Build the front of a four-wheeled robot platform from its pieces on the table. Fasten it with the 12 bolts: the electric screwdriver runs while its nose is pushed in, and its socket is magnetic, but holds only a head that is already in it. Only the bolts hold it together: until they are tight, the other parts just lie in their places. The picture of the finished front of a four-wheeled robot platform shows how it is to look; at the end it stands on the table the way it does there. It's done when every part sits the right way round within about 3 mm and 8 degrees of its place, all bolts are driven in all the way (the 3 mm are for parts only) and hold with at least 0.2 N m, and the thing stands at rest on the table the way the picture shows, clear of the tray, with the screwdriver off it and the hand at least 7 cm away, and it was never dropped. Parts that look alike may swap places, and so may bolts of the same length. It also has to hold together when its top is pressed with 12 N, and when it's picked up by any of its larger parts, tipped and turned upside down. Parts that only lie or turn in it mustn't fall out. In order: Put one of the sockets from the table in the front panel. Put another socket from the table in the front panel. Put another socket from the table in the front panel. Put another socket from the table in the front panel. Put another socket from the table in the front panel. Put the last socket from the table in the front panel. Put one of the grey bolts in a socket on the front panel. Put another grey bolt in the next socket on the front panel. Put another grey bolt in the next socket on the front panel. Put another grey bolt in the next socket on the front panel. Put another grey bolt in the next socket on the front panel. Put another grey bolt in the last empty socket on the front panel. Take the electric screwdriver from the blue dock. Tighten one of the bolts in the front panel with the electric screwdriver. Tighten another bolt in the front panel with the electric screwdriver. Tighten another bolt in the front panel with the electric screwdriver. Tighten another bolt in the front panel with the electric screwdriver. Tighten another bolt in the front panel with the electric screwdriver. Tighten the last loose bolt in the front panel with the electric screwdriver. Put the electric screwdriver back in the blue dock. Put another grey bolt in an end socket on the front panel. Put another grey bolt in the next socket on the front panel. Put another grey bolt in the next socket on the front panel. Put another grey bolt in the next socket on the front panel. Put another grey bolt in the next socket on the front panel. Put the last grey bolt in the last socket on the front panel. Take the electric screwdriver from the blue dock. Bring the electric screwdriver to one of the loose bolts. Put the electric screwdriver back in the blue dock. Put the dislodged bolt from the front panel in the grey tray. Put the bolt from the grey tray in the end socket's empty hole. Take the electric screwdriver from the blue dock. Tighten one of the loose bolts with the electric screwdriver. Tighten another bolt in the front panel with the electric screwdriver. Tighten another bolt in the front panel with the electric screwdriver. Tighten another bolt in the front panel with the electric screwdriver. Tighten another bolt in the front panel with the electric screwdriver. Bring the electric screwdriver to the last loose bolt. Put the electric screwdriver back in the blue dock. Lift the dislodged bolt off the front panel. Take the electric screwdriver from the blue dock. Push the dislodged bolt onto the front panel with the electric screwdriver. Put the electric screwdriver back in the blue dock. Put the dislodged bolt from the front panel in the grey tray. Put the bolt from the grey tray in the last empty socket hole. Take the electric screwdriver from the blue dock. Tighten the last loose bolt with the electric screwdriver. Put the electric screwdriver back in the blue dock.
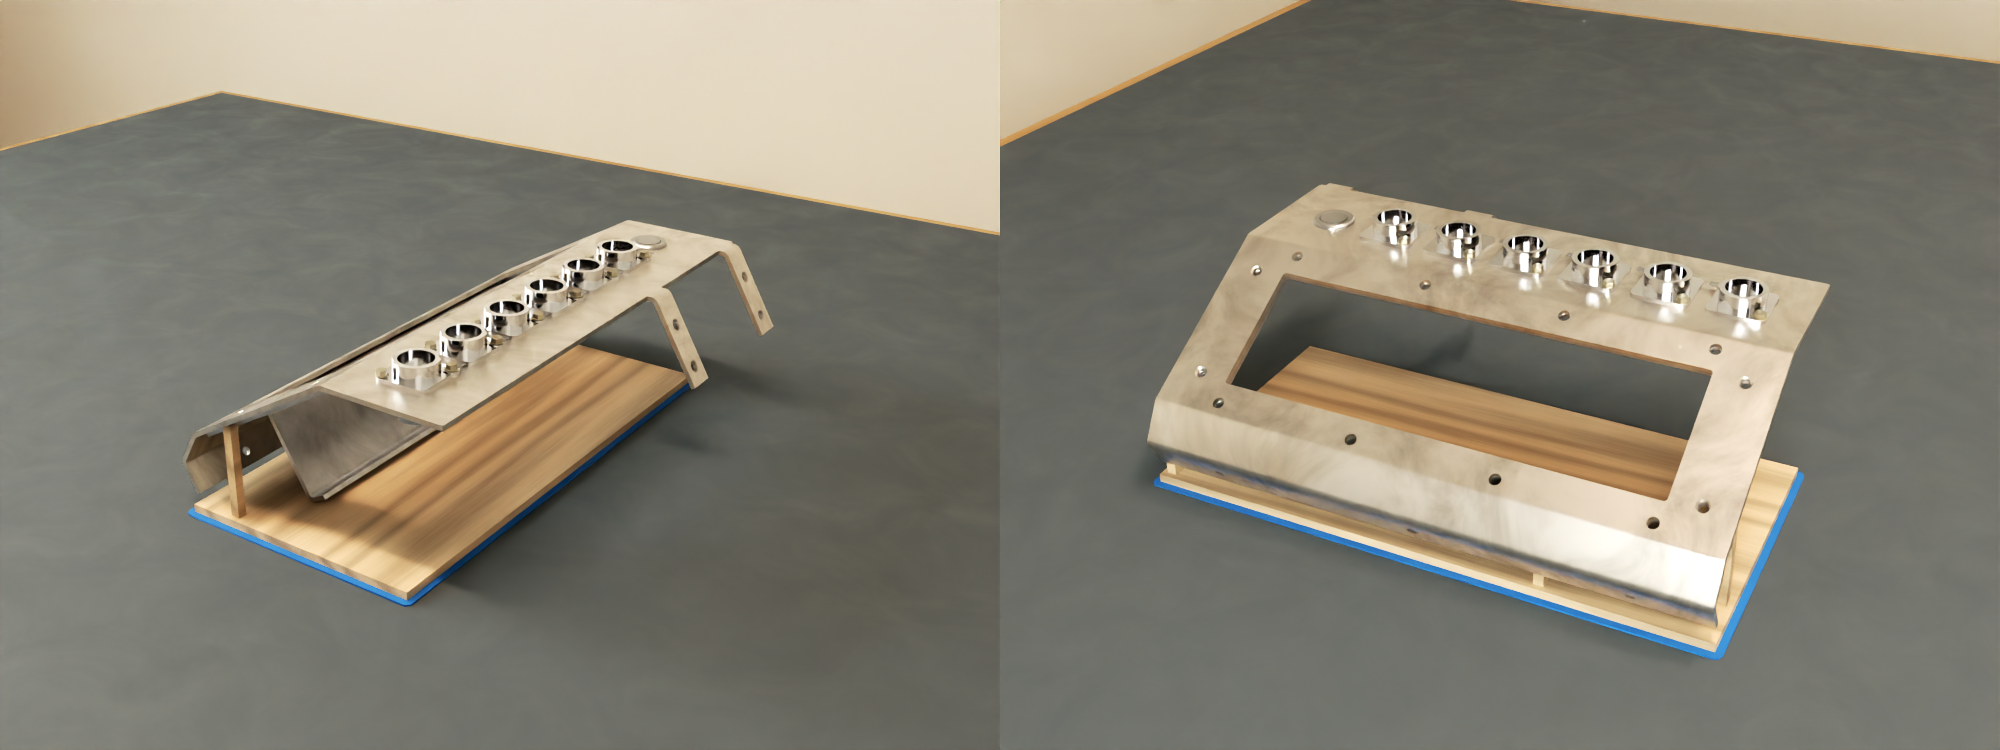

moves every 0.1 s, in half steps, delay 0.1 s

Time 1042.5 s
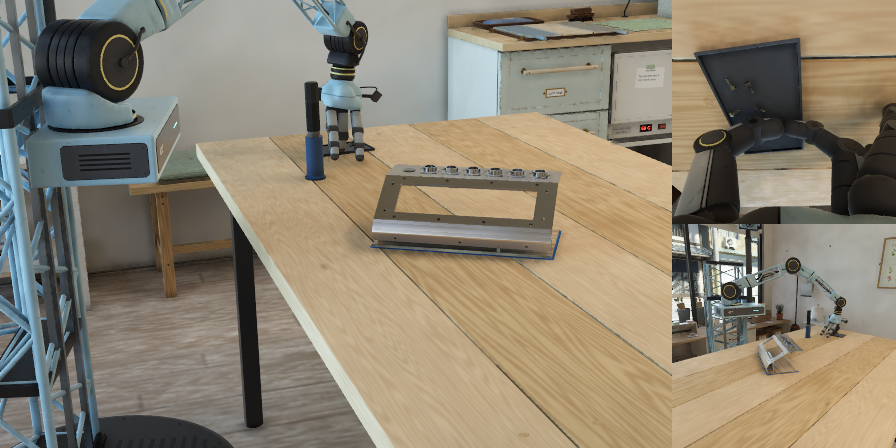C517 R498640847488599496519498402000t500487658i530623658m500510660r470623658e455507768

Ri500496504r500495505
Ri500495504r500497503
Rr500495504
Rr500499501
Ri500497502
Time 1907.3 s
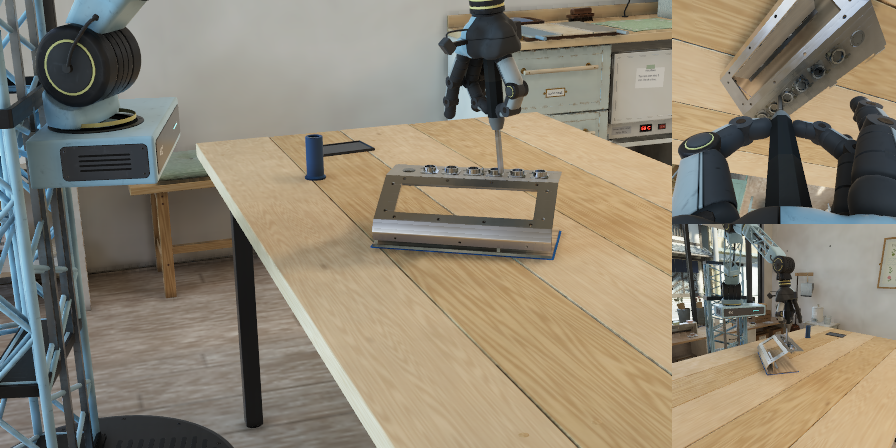C517 R567586681510599505455500589021t500474657i530595677m500519660r470595676e466453653

R508498484516500508500
R513498485513500513500
R516498490508498515500
R518498497506498518500
R520500501500500518500
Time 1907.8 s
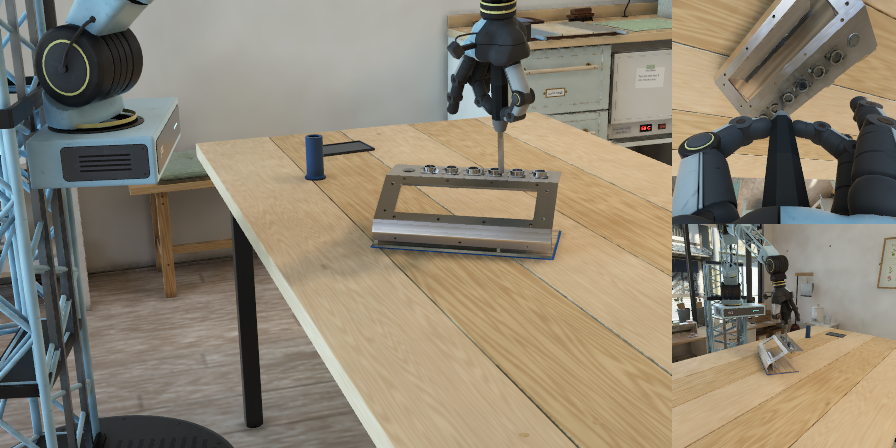C517 R569586677503599517454487588021t500474658i530595677m500519660r470595676e470458644

R519500505496500517500
R514500512490498515500
R513500513487498513500
R508500515484500507500
R505500519482500503500
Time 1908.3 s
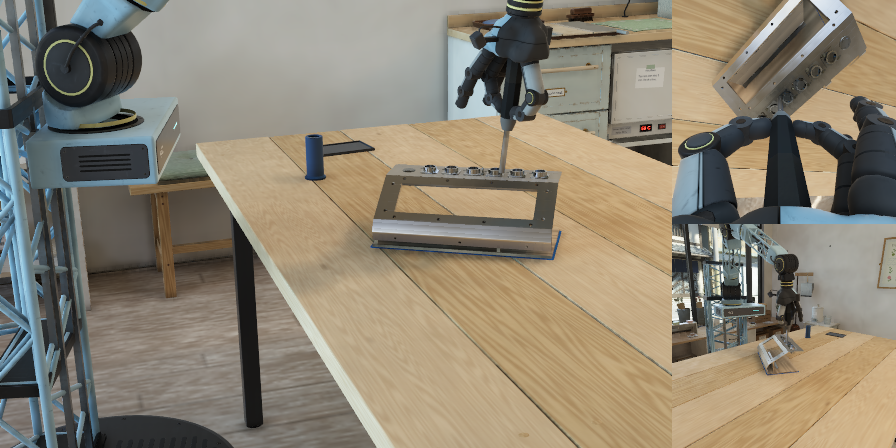C517 R573586679488599512456484588021t500474658i530595677m500519660r470595676e480466647

R497500519482498500500
R496502517483498496500
R490500515485500490500
R486500514487500487500
R482500509490498484500
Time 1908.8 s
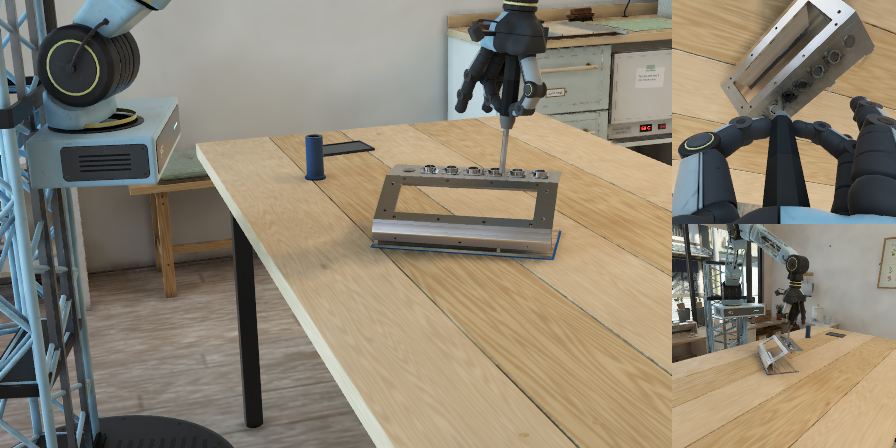C517 R573586683490599496455499589021t500474658i530595677m500519660r470595676e480464657

R482500503494498482500
R480500499501498483500
R481500495506498484500
R485500490510498485500
R489500485513500487500
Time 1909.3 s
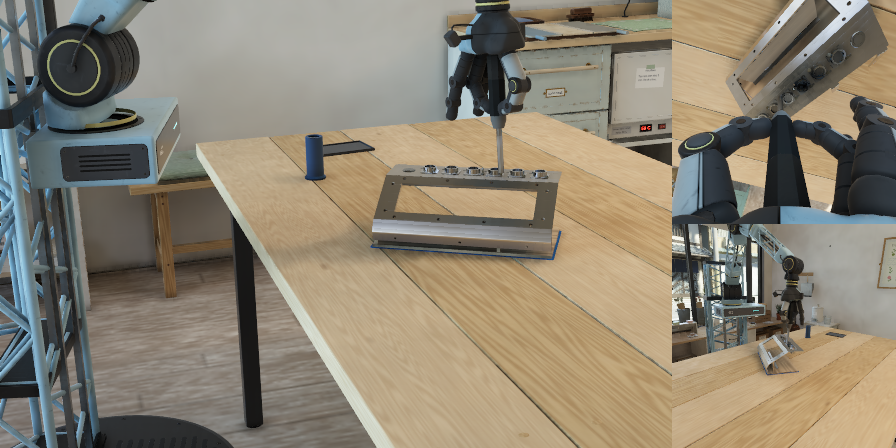C517 R568586684505600494455508589021t500474657i530595677m500519660r470595676e470456659

R493500484516500493500
R496500483518498497500
R506498484515498504500
R516498490510500513500
R521498500502500517500
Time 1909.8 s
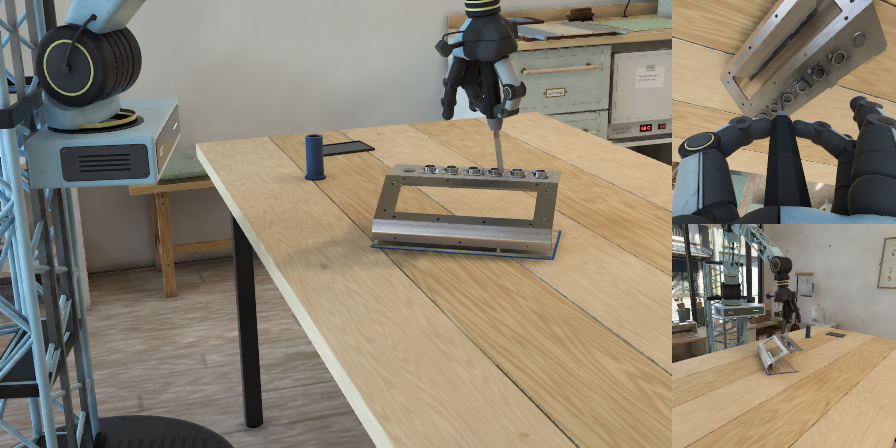C517 R567586680510599507454499589021t500474658i530595677m500519660r470595676e466454651

R518498507494500516500
R509500508494500510500
hold
hold
hold
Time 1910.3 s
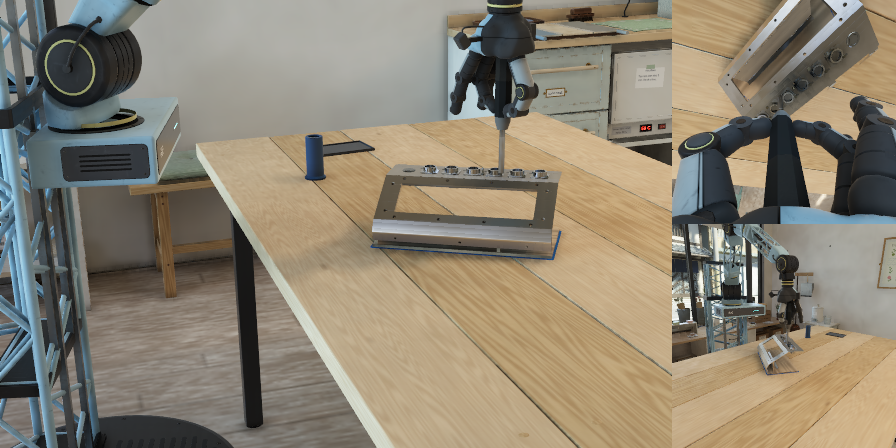C517 R570586681499600505454495589021t500474658i530595677m500519660r470595676e473459651

hold
hold
hold
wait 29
R499500502
hold
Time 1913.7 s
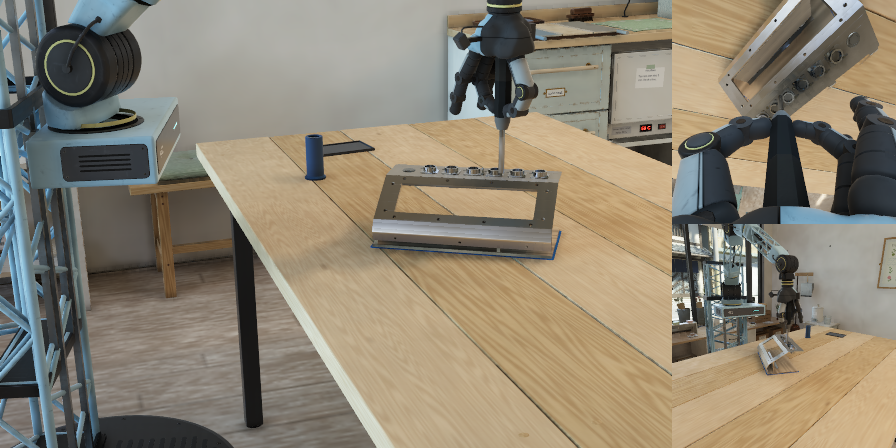C517 R570586681499600505455495589021t500474658i530595677m500519660r470595676e473459651

hold
hold
hold
hold
hold
hold
hold
hold
R501500498
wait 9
R502502501
R502504501
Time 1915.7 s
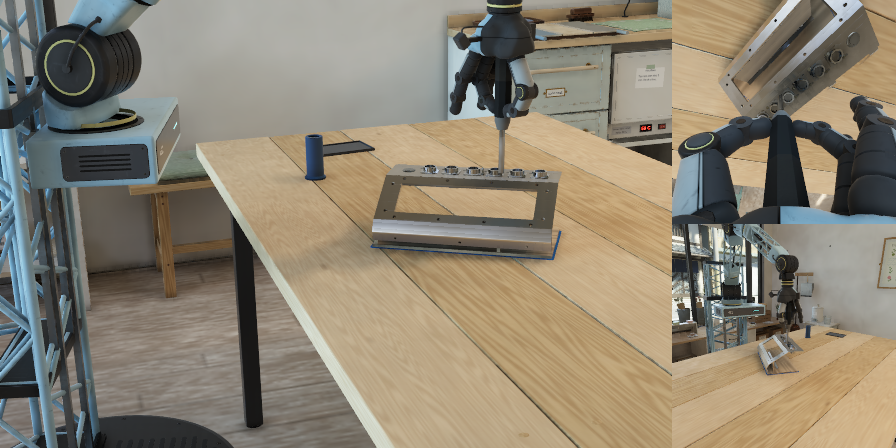C517 R570586681499600505455495589021t500474658i530595677m500519660r470595676e473459651

R500506500
R498508499
hold
R500506500t500512495
hold
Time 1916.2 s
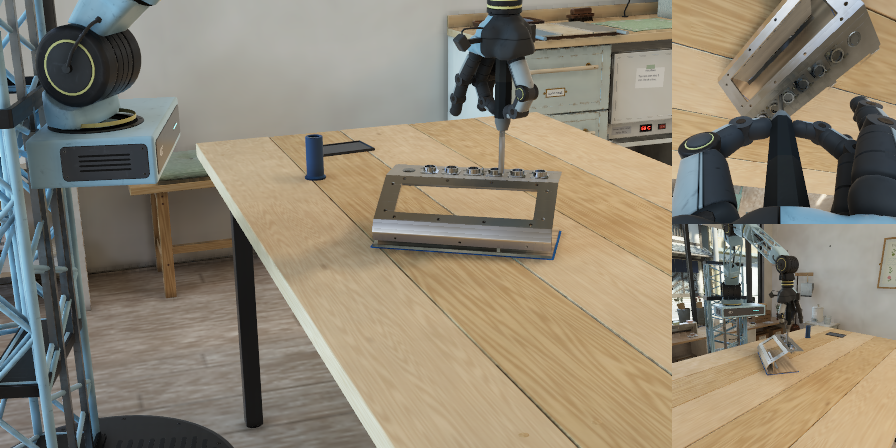C517 R570586681499600505454495589021t500474657i530595677m500519660r470595676e474459651

hold
hold
hold
hold
R501506498
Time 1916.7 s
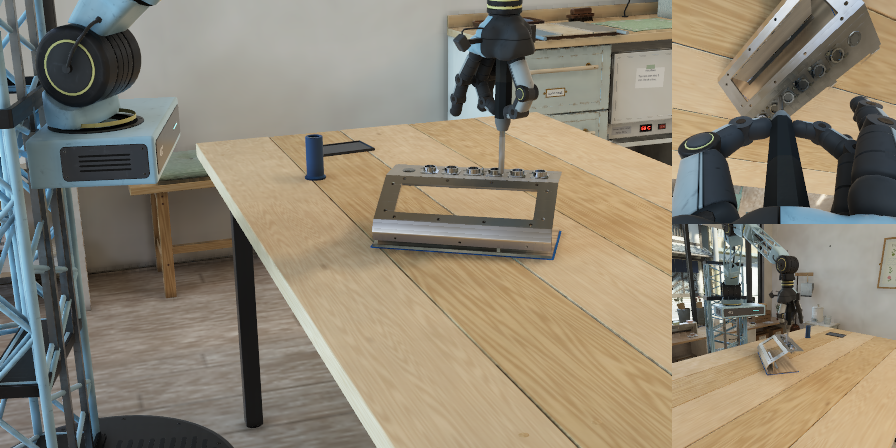C517 R570586681499600505454495589021t500474657i530595677m500519660r470595676e474459651

hold
hold
R497504500m500481490
hold
R498506499
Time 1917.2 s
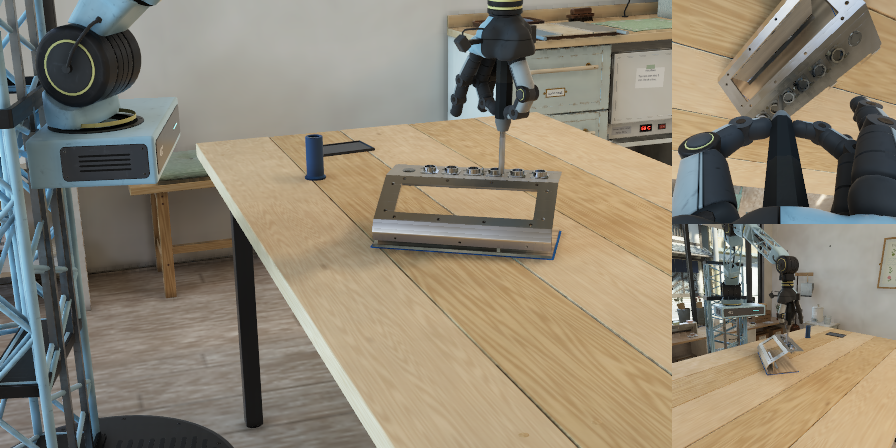C517 R571587681499600505454495589021t500474657i530595677m500519659r470595676e474460651

hold
hold
hold
R500506500
hold
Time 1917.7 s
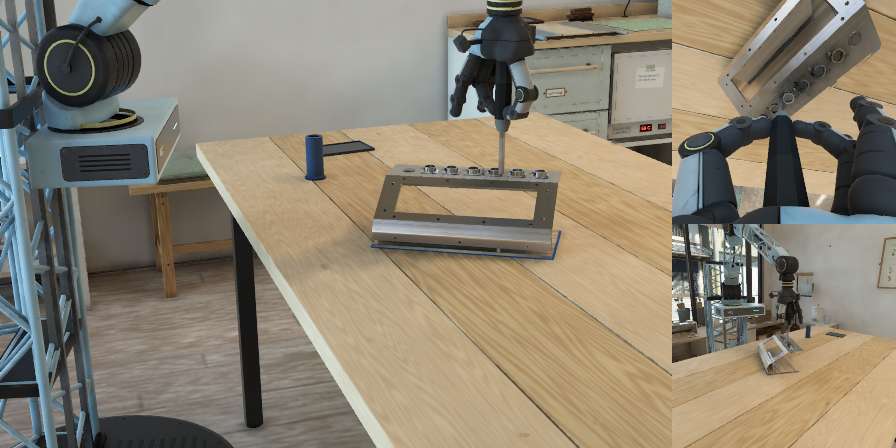C517 R570587681500600505454495589021t500474657i530595677m500519659r470595676e474459651

R501506498
hold
R498506499
hold
hold
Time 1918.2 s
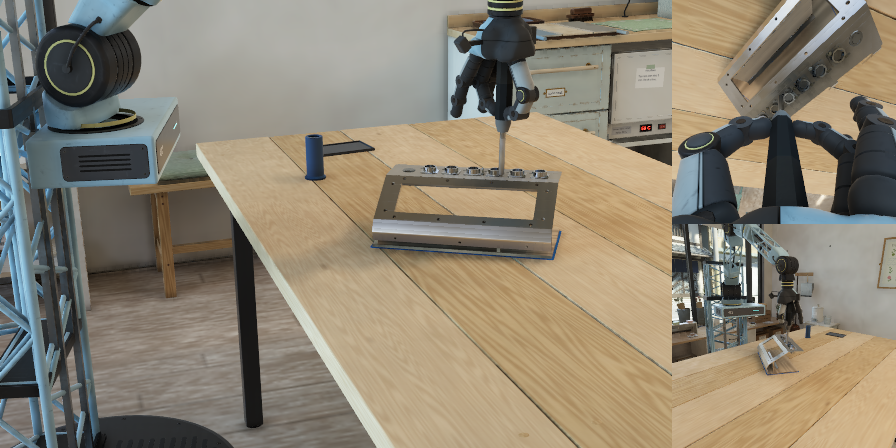C517 R571587681499600505454495589021t500474657i530595677m500519659r470595676e474460651

R500506500
hold
hold
hold
R498506499
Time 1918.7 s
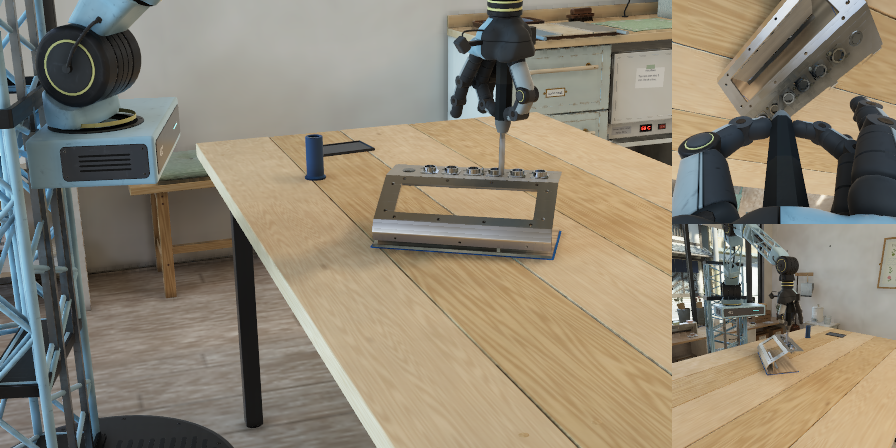C517 R571587681500600505454495589021t500474657i530595677m500519659r470595676e474460651

hold
hold
R499506502
hold
hold
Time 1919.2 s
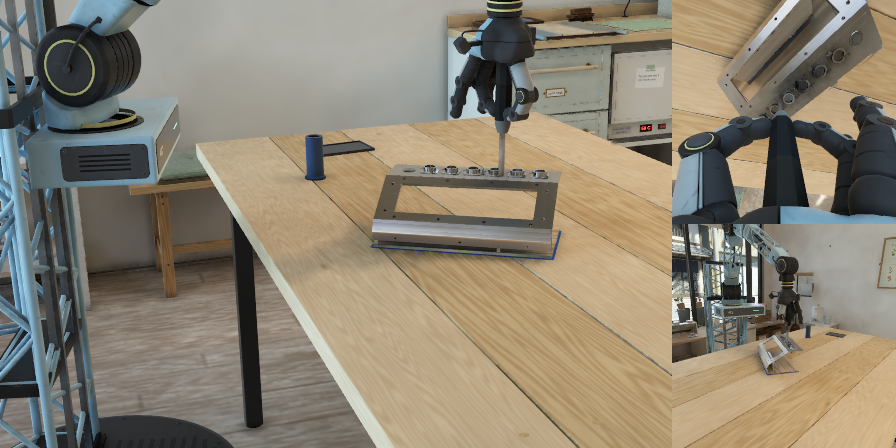C517 R570588681500600505454495589021t500474657i530595677m500519659r470595676e474460651

hold
Rm500480490
hold
R498506499
hold
hold
R500506500
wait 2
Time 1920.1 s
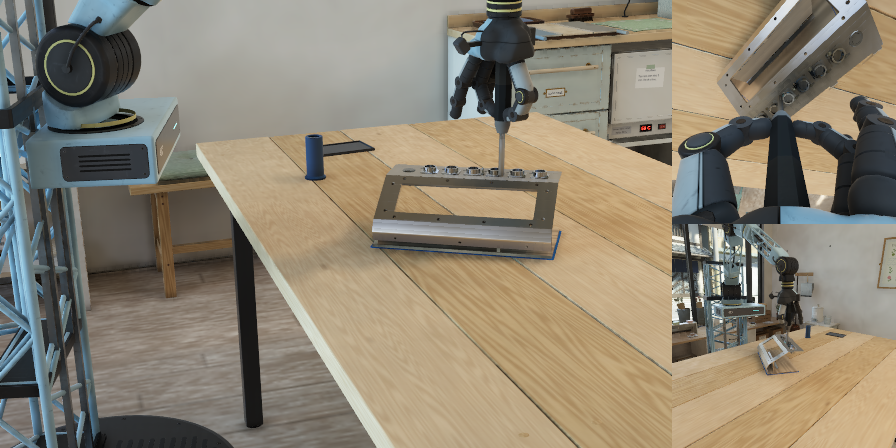C517 R570588681500600505454495589021t500474657i530595677m500519659r470595676e474460651

hold
hold
hold
hold
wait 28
R498500499
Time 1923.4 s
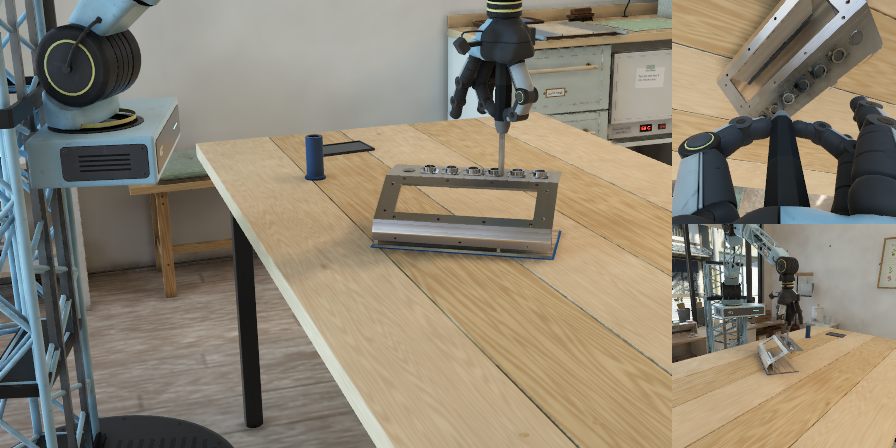C517 R570588681500600505454495589021t500474657i530595677m500519659r470595676e474460651

R498490499
R497480500
R497470500m500480489
R486470504
R471484510
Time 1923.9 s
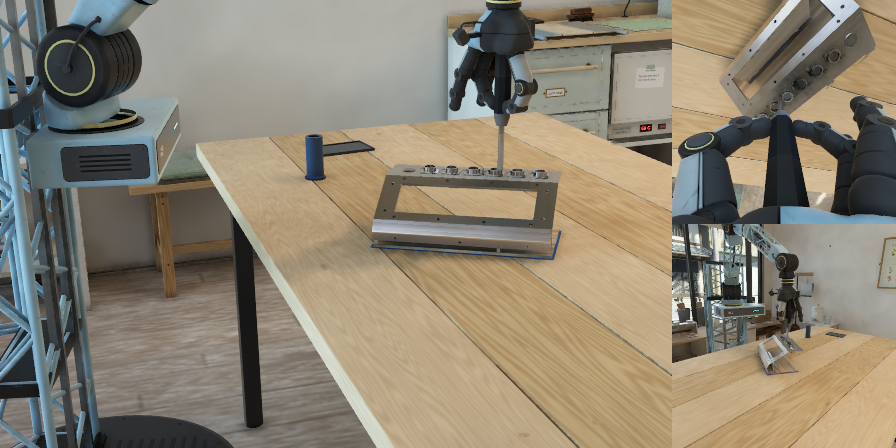C517 R570583681500600505455495589021t500474658i530595677m500519660r470595676e472458651

R464496512
R463498510
R463500510
R464500512
R466500513
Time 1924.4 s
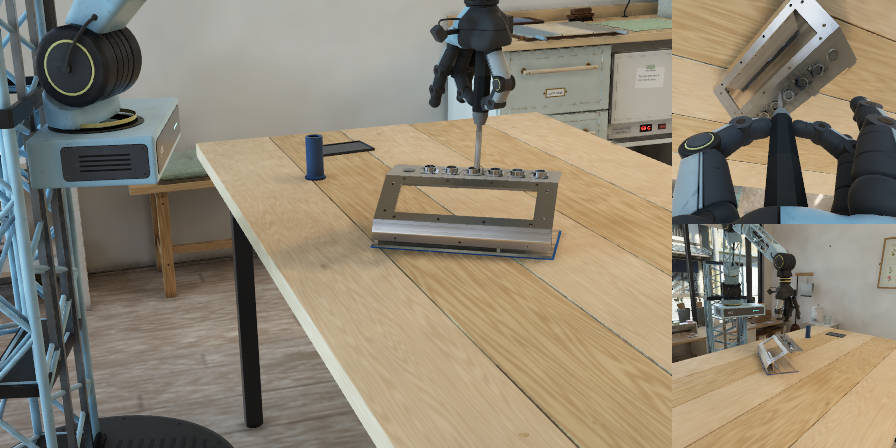C517 R560583684500600505454495589021t500474658i530595677m500519660r470595676e466453653

R467498511
R474500507502500501500
R485502503
R494502501
hold
